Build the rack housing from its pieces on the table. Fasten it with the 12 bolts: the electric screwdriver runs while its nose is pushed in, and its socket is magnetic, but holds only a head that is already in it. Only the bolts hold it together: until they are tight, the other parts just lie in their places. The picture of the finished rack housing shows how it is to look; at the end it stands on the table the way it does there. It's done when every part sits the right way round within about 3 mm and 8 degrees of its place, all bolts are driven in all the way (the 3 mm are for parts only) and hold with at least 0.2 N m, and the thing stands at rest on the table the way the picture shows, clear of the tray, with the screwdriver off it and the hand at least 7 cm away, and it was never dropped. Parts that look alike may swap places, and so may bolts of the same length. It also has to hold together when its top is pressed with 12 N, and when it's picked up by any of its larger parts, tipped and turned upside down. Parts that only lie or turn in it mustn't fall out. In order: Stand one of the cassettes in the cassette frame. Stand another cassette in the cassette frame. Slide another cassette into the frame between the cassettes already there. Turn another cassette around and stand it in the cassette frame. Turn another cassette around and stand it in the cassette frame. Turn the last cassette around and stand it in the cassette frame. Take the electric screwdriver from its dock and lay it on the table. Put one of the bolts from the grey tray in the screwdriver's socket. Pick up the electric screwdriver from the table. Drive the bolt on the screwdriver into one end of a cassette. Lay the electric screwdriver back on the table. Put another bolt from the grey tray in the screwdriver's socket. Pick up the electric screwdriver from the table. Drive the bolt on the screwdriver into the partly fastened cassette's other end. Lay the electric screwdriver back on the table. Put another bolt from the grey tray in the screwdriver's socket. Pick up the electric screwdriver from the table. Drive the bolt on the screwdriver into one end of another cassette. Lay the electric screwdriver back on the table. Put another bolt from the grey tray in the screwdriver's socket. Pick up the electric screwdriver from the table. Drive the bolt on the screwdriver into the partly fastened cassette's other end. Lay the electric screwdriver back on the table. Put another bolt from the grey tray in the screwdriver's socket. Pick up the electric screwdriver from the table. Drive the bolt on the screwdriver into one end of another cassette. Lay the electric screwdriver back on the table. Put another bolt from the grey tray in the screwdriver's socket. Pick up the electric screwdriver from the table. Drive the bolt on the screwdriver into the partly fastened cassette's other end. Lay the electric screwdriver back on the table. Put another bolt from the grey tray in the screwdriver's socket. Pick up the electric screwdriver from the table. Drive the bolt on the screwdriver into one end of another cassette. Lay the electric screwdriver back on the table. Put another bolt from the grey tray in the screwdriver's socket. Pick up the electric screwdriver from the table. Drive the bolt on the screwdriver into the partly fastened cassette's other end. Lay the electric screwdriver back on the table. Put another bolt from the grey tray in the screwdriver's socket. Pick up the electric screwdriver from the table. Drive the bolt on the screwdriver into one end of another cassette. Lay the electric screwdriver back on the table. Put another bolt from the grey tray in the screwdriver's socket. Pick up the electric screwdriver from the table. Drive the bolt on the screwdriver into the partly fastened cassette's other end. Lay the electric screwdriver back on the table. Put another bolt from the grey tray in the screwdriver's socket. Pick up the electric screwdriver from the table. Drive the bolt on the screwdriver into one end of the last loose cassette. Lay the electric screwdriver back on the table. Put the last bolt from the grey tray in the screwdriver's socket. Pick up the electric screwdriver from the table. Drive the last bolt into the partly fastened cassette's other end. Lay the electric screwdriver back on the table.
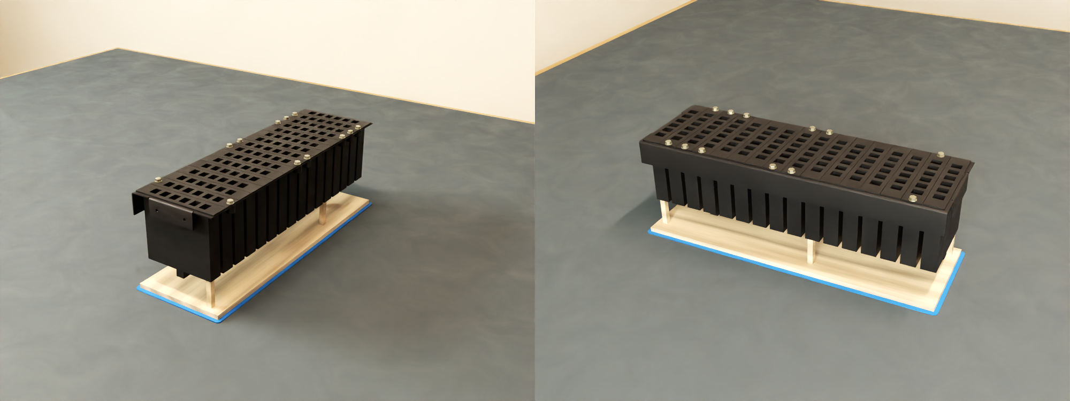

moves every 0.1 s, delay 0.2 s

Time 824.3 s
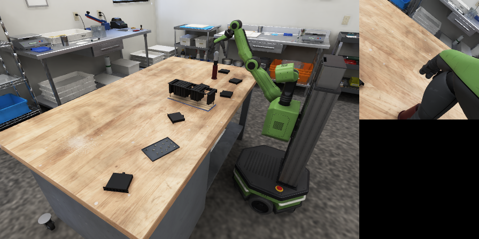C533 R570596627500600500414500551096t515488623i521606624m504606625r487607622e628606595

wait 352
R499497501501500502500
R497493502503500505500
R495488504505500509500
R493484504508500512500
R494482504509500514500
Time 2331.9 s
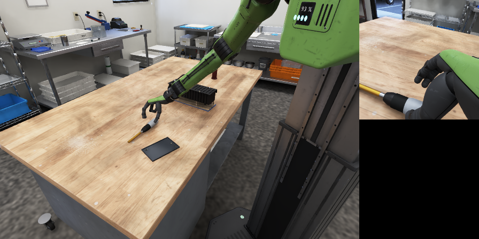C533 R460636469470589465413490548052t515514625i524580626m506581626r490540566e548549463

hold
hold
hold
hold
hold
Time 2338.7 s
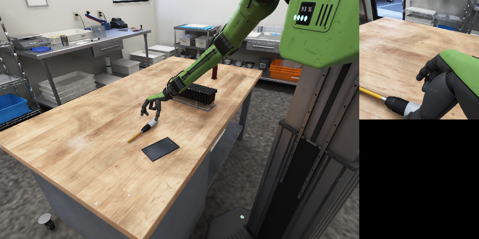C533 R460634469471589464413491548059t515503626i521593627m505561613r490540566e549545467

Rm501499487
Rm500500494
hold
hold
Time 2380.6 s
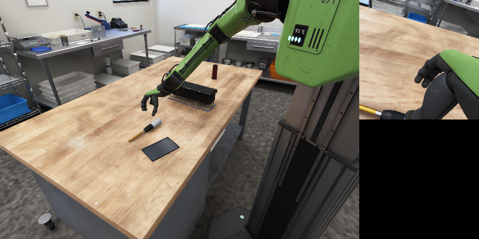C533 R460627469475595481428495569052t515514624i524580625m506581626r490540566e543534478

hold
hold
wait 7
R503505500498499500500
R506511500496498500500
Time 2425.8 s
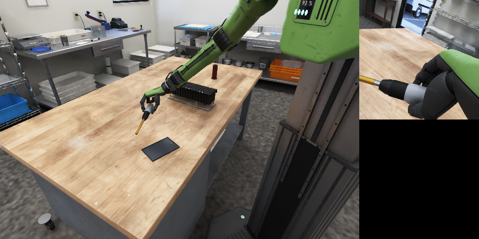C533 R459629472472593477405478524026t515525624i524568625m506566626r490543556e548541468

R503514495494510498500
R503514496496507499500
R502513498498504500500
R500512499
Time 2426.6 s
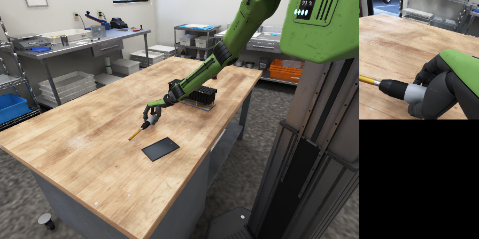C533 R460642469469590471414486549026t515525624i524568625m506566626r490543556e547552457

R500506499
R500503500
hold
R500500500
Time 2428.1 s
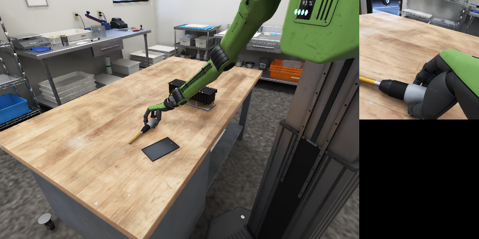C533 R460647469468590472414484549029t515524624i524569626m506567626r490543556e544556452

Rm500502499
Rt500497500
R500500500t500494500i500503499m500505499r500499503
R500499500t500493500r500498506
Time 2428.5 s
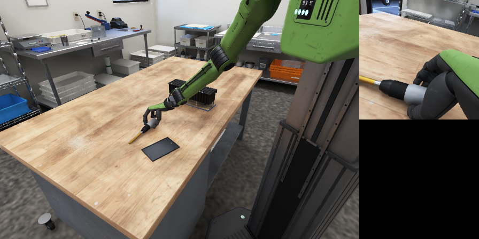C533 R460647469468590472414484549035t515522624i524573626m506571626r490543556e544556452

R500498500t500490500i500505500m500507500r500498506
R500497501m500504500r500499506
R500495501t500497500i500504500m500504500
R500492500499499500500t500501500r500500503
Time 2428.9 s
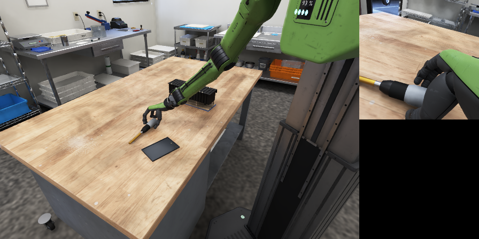C533 R460646469468590472414485549049t515513624i524577625m506577625r490541562e544555453

R500487500499499499500
R500482500
R500479500499499498500
R500479499
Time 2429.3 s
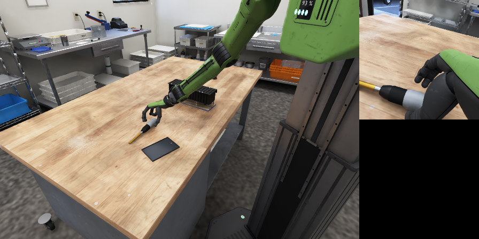C533 R460642469469590471414486549052t515513624i524580625m506580625r490540566e546553456

R500483499
R500492500500500499500
R501498500
hold
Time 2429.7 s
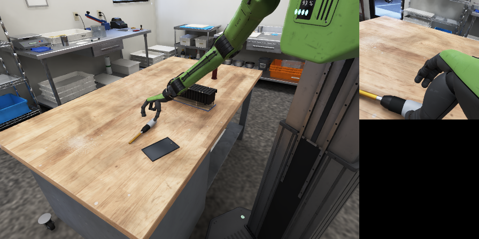C533 R460634469471591470413488548052t515513624i524580625m506580625r490540566e549546464

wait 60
Rt500498501i499504501m500496498
Rt500490501i497512501m499479488
Rt500481500i495520500m499467469
Rt500479498i494519498m500471460
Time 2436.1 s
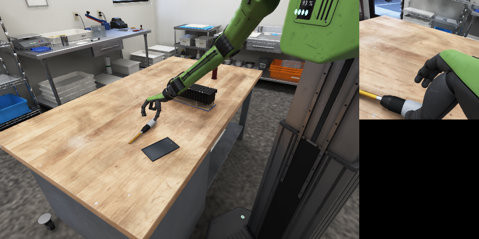C533 R460634469471591470413488548053t515513624i524581626m506579625r490540566e550546465

Rt500485498i494512497m501485468
hold
Rm500498493
Rt500499500m500500495
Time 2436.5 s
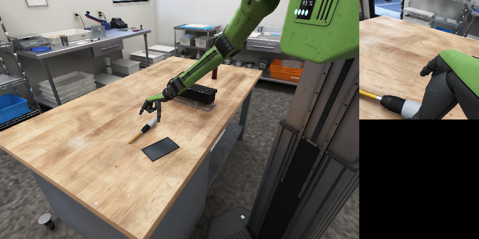C533 R460634469471591470413488548068t515491624i517604625m506544584r490540566e550546465

Rm500501496
hold
hold
hold
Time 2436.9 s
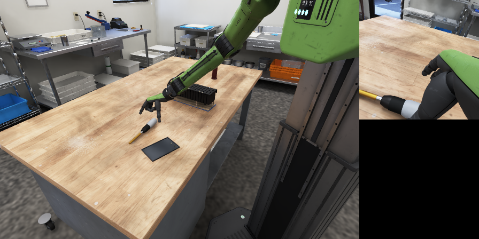C533 R460634469471591470413488548072t515487623i515605624m506543575r490540566e550546465

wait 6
R500499500500501500500t500508502i500488502
R500498500499504498500t500514502i500482498
R501495500498508497500t500514501i500484496
R503492500498512495500i500487486
R505490500498514495500i501489485
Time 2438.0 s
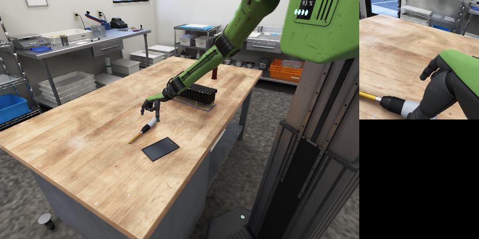C533 R460634469471591470415490552055t515496625i515590624m506544575r490540566e550545465

R506489499498515495500i501490489
R508489499499516496500t500500497i502490496
R509488498499516496500t500505493i501490499
R510487497499516497500t501511485i502488500
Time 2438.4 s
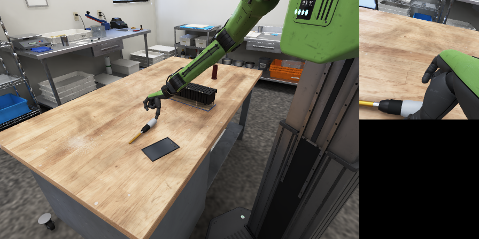C533 R462630469472592474428498569041t515504625i516575608m506544575r490540566e551541469

R509488497500514498500t500511484i500495500
R508490498501511499500t500509488i500495500
R506493498500508499500t500509495i500497500
R505496498500505500500t501511499
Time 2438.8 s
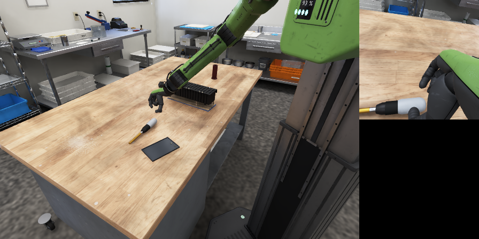C533 R466624468470593480445500583023t516516609i518564608m506544575r490540566e552536472

R503498499t501511500
Rt501507500i500499499
Rt501499499i501496498m500500498r500500499
Rt500500498i501494497m500500497r500500497
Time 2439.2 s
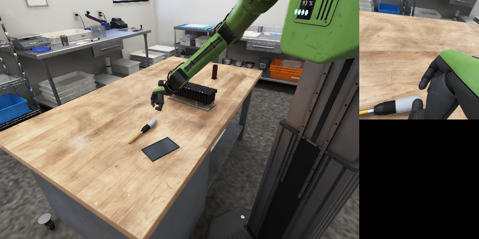C533 R468623468469593482450500587009t517528607i518562608m506544575r490540566e552535473

Rt500501498m500500497
R498500497m500500497r500500497 B500500508
R493500489500498500500t500502500i500499500m500500497r500500497 B500500525
R485500478501495501500t500502500m500500497r500500497 B500500542
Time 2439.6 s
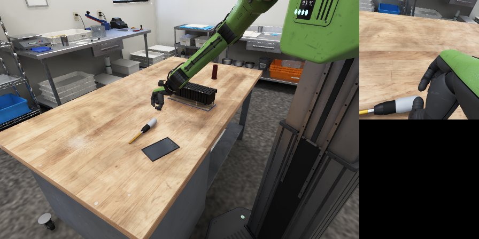C533 R467623468469593482450501587005t517530605i519556605m506543571r490540563e552534473

R481500472501494501500m500500497r500500497 B500500549
R487500478501495500500t500498501i499505502m500500503r500500502 B500500544
R498500495500499500500t500502500m500500503r500499506 B500500529
R509500516499503500500m500500503
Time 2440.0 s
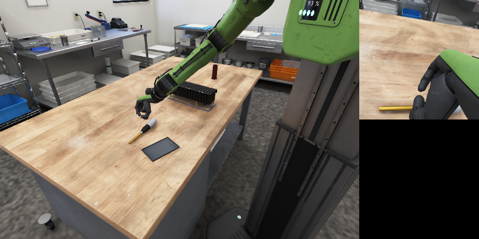C533 R451623443472593477435500576003t517532605i519556606m506543568r490540559e541540464

R514499529499505500500m500500502r500500504
R513499527500505500500t500500501m500500502
R508499515500503500500m500500502
R503500505500502500500m500500502
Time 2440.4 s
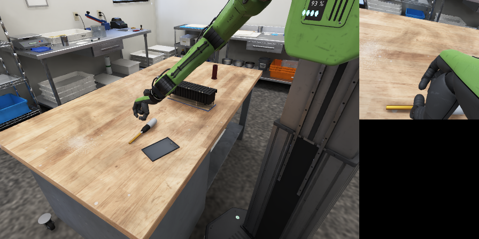C533 R452623445472593477435500576003t517534605i518561607m506543572r490540566e537538464

R501500501
hold
hold
hold
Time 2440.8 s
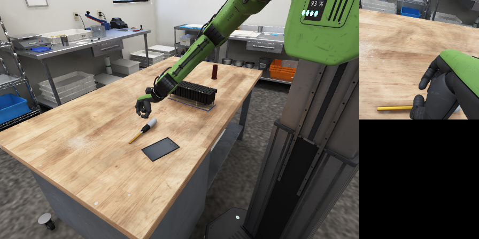C533 R454623447472593477437501578004t517533606i518561608m506543574r490540566e537535466

hold
hold
hold
hold
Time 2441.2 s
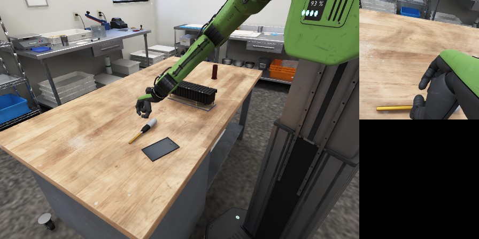C533 R454623448472593477437501578004t517533606i518561608m506543574r490540566e537535466

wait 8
R501500501500502500500
R504502506501508500500
R507505510502515499500
R511509511503521498500
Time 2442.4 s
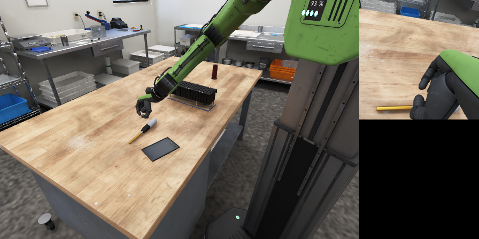C533 R454623448472593477438500579004t517533606i518561608m506543574r490540566e537535466

R515513510503526497500
R520514506502528497500
R524515501502528496500
R528515494503527494500
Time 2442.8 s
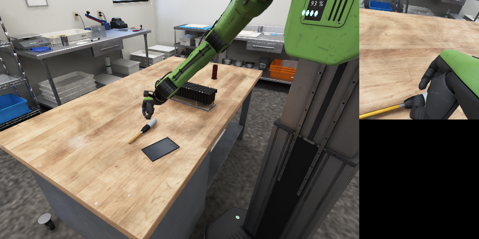C533 R458627453469595489464499593004t517533606i518561608m506543574r490540566e539542461

R531516487503527492500
R533516480502526491500
R534516474502525490500
R532515470501523489500
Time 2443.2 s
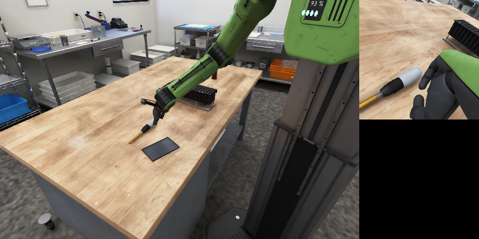C533 R470633451476597504505497600004t517533606i518561608m506543574r490540566e541553450

R529513468501520490500
R525510470501516491500
R520508474501512492500
R514506481500508494500
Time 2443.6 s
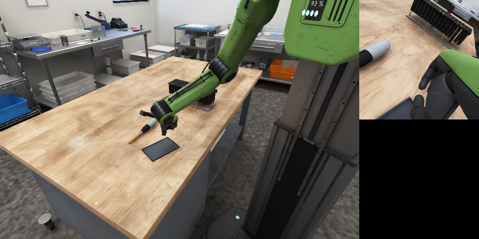C533 R485640439493599511537492592004t517533606i518561608m506543574r490540566e541563435

R509503487500505496500
R504501494
R501501498
hold
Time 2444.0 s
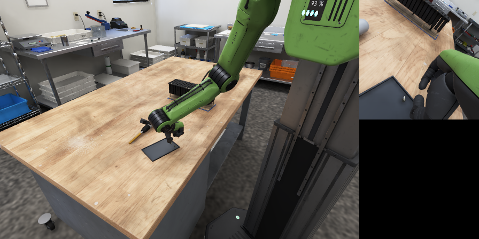C533 R492642431503599512549488587004t517533606i518561608m506543574r490540566e540567427

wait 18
Ri500501500
R502500500t500491501i499509500
R505500501500500499500t499483502i498518500
R506501506501500498500t497482508i497519508
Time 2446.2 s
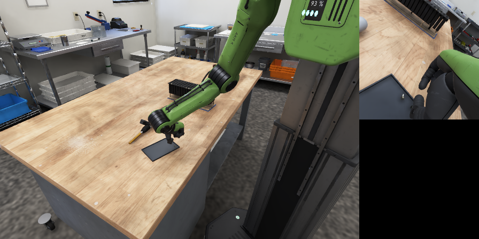C533 R492642430504599512549488586005t517533606i518562608m506543574r490540566e540567427

R505502512502500498500t497486507
R505503517503499498500i499507506
R505503519503499497500t500495502
R504505515502501498500
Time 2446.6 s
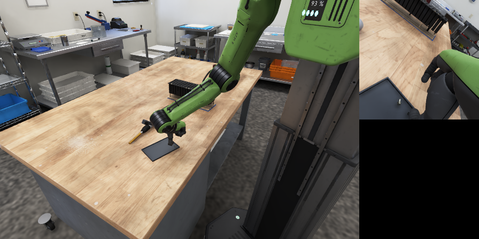C533 R494643434506599514548484586035t514513614i515582615m506543574r490540566e540567428

R503510508501502499500t501499501
R502510502501502499500
R501506500500502500500
R500502500
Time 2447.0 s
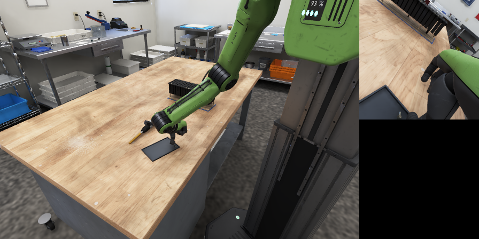C533 R496647439509598517549481585040t515509615i515584616m506543574r490540566e540566429

R499500501
R498500501
R496500501
R495500500
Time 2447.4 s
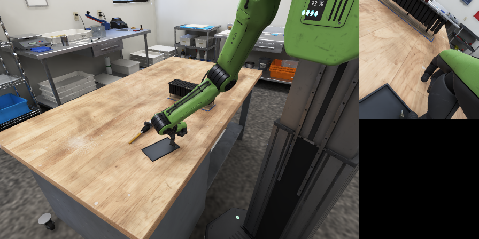C533 R496647440509598517550481585039t515509615i515584616m506543574r490540566e539567427

R495500500
R497500500
R498500501
R500499501
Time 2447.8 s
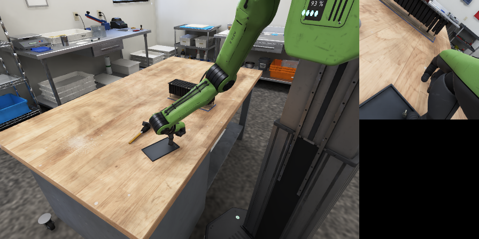C533 R494648440509598517550481585039t515510615i515584616m506543574r490540566e537567427

R501497501
R500495500500499500500
R499493500500498500500
R499494499
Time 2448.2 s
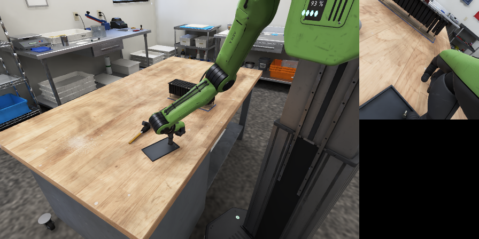C533 R494647440509598517550481585039t515510615i515584616m506543574r490540566e537566427

R500497496
R500498491499500501500
R501496488498500503500
R501495488498499503500
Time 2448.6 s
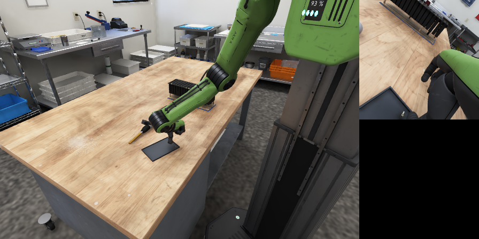C533 R494645439509598517548481585039t515510615i515584616m506543574r490540566e538566428

R501496490
R500497492499500501500
R499498493499500501500
R500499495499500501500
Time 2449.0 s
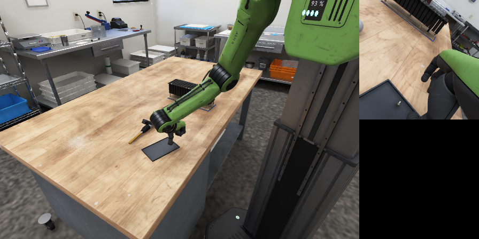C533 R494643434506599514548485586039t515510615i515584616m506543574r490540566e540567428

R500500498
hold
hold
hold
hold
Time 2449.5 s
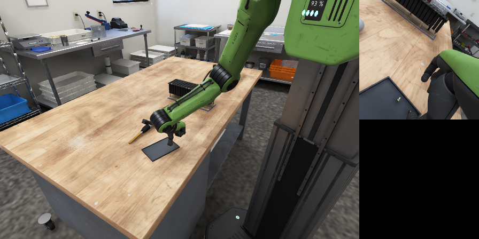C533 R494643432504599513548486586039t515510615i515584616m506543574r490540566e541567428

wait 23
R500500502
R498501508501499498500
R497502515502498497500
R498503519502498497500
R501504519502499498500
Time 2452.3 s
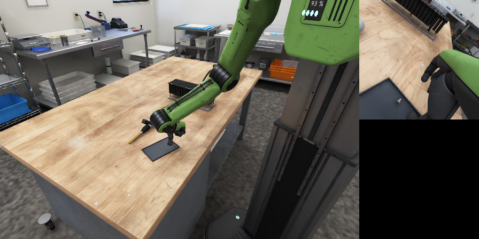C533 R494643434505599514548485587039t515510615i515584616m506543574r490540566e540567428

R503506516502500498500
R503508511501501499500
R501506506501501500500
R500503502
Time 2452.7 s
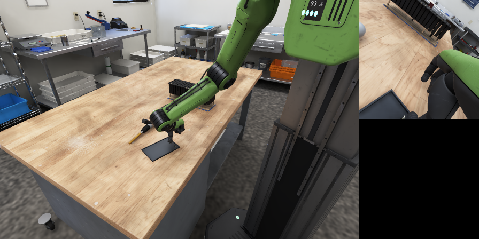C533 R494645442509598517546481587039t515510615i515584616m506543574r490540566e538566430

R499501499500501500500
R498500497
R498499496500501500500
R498499496500501500500
